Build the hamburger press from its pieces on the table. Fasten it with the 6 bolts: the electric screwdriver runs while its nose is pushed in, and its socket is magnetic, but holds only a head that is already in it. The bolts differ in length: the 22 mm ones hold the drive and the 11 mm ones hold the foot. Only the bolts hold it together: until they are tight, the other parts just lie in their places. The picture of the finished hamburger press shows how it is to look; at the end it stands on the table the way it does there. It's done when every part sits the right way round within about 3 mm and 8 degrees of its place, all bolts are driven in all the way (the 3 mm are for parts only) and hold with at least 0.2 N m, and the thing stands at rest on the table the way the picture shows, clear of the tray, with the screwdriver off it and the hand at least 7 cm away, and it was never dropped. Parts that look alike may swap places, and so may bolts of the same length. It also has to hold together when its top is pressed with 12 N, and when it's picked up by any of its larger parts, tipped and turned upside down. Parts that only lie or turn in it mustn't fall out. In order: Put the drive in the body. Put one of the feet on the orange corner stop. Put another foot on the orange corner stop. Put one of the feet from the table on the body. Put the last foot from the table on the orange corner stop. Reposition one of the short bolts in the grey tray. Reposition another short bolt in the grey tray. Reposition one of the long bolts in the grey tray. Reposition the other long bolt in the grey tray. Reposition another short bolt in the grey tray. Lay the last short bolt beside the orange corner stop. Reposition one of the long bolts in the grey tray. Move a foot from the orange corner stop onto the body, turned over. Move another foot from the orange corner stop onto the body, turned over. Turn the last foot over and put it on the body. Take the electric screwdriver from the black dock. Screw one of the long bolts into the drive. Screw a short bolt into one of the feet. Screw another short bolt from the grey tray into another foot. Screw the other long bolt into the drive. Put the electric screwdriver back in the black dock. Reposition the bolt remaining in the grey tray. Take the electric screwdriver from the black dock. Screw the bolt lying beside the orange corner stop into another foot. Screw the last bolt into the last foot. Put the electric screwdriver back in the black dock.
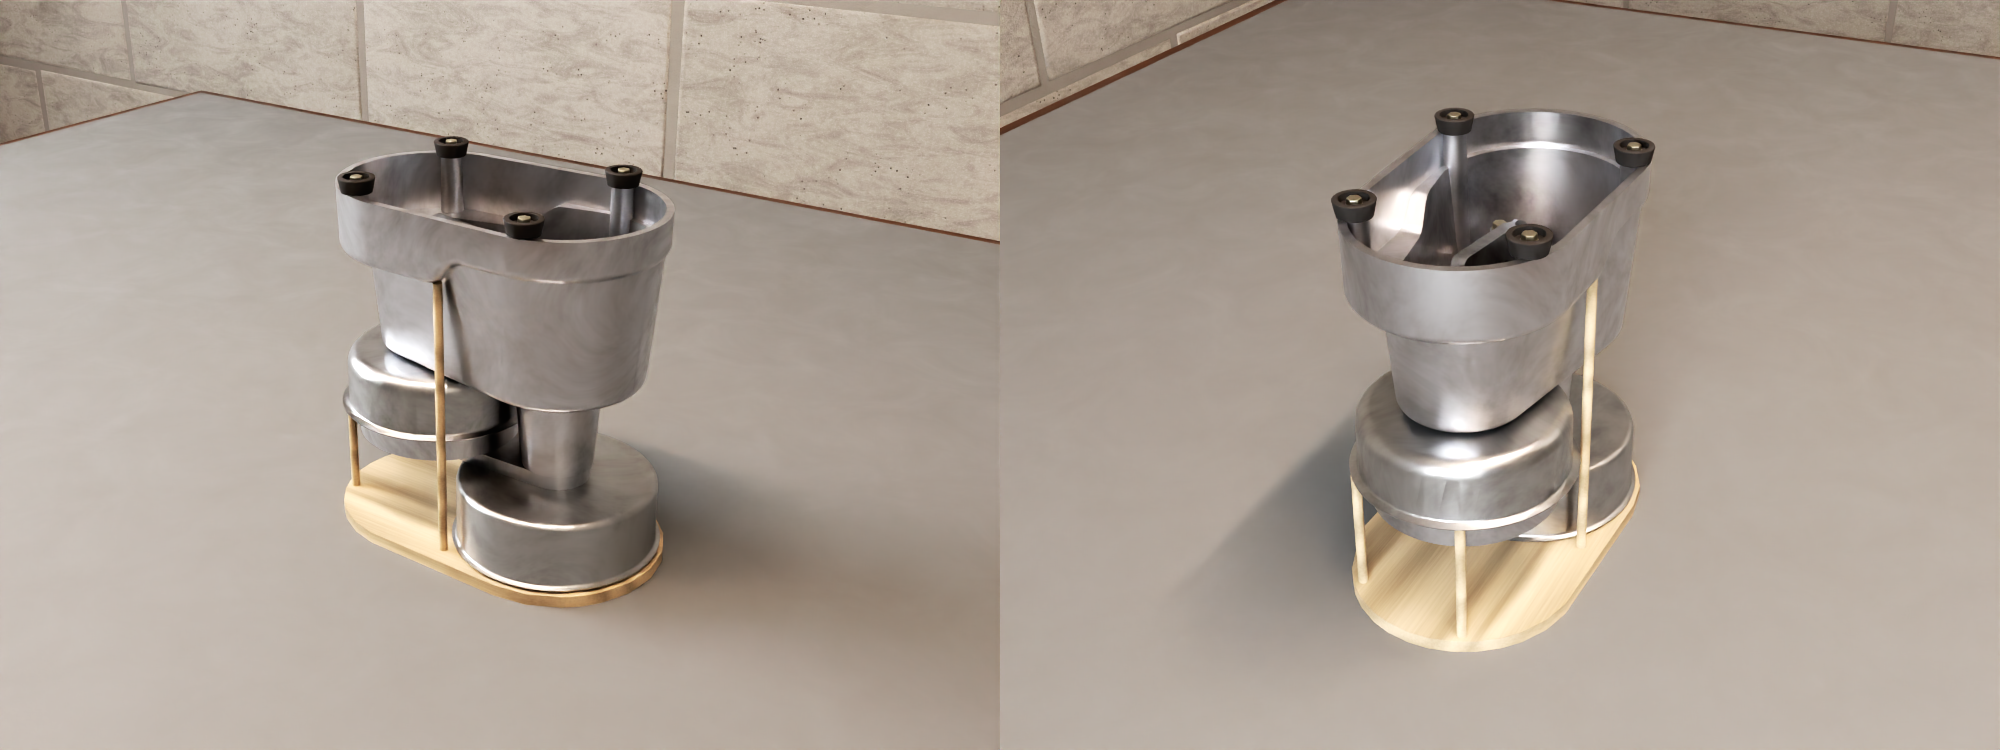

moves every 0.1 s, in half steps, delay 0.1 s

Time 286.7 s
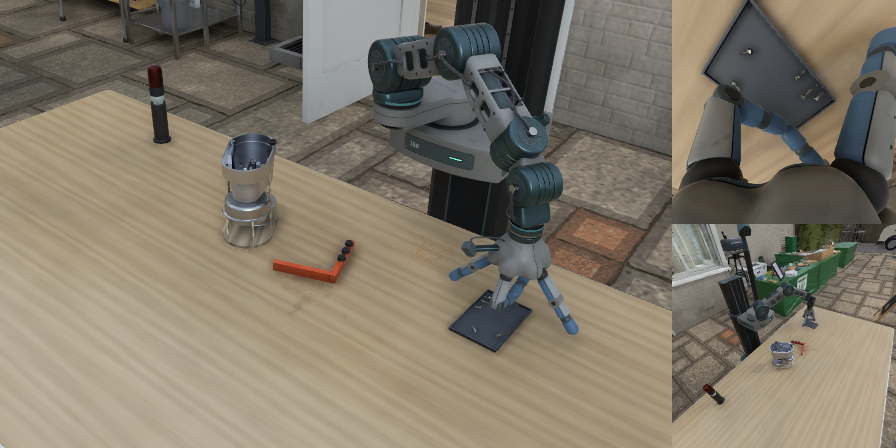C533 R586720520500600499557501582000t500491627i620500641m500509628r379500641e562619577

R513502503500430500500i499500501
R513506505500432500500i499500501e505510503
R513512505500438500500
R507518505500456500500
R505526503500478500500i501500499
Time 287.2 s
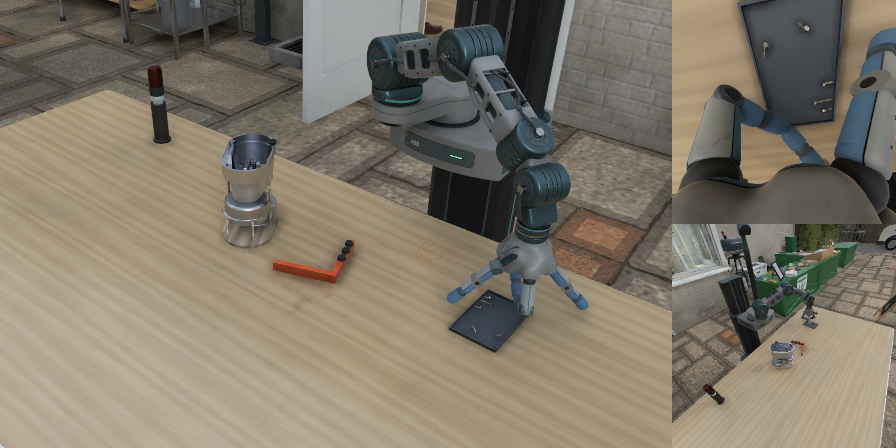C533 R590721521500600499499501600000t500491628i620500642m500509628r379500641e563620577

R502518502
R500508502
Ri499500501
hold
hold
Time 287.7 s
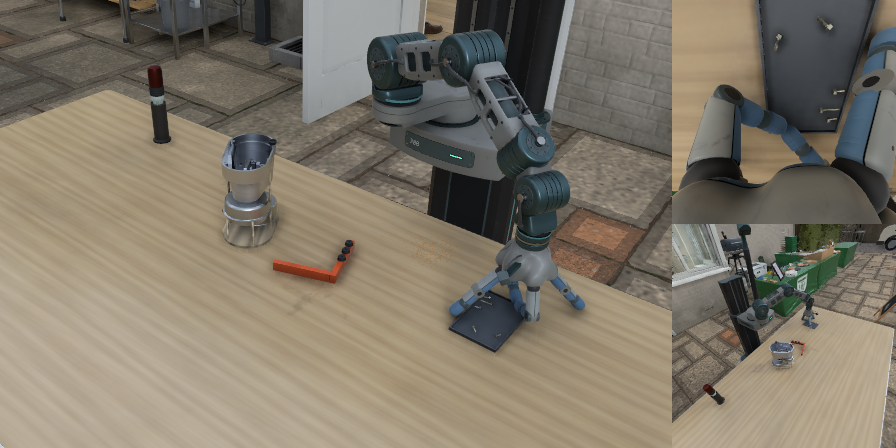C533 R591725521500600499490501599000t500491628i620500641m500509628r379500641e564622577

Ri501500499
hold
R500500500500498500500
Ri501500499
R500500500500500500500
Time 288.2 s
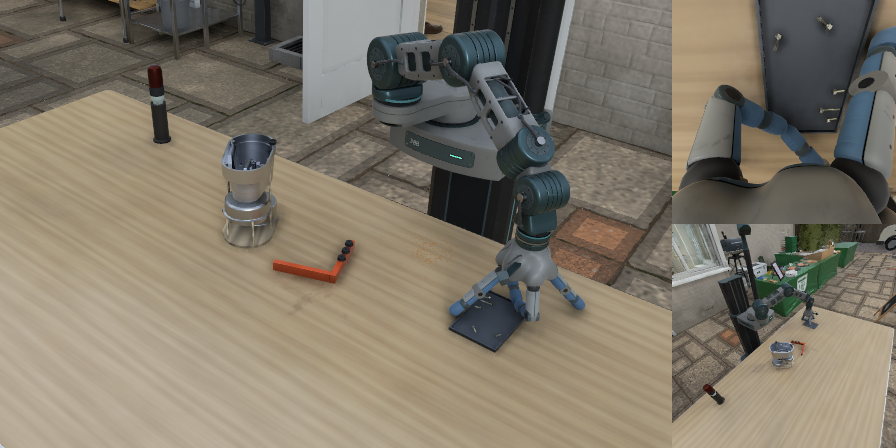C533 R591725521500600499489501599000t500492628i620500641m500508628r379500641e564622577

hold
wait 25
R501500504
R500502510
R500506510
R500510502
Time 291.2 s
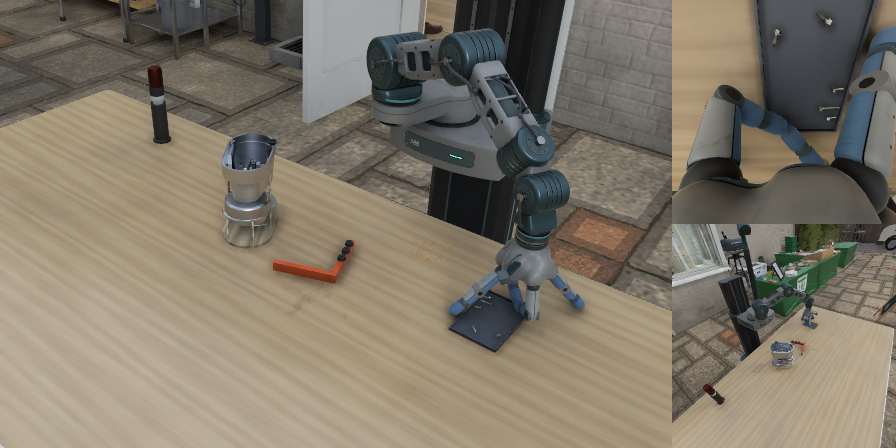C533 R591725522500600499489501599000t500492628i621500641m500508628r379500641e564621577

R499512494
R500510490
R500510490
hold
R499508496
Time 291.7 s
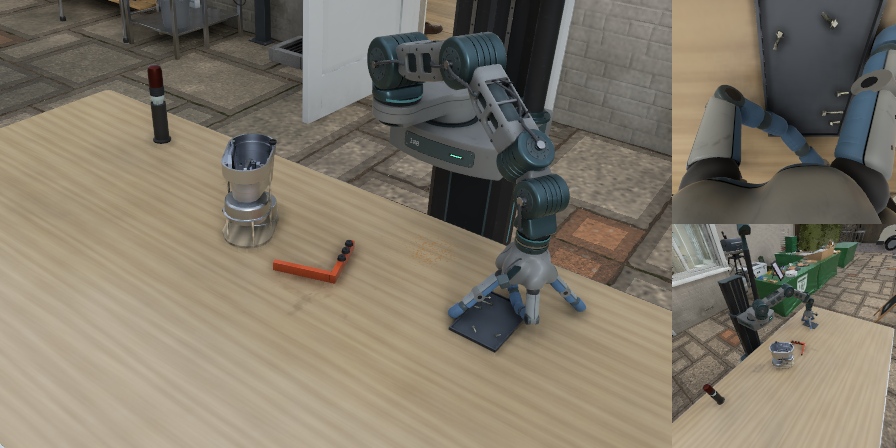C533 R591727521500600499489501599000t500492627i623500639m500508628r377500639e565623576

hold
hold
hold
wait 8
Ri499500500r501500500
Rt500499500m500500499
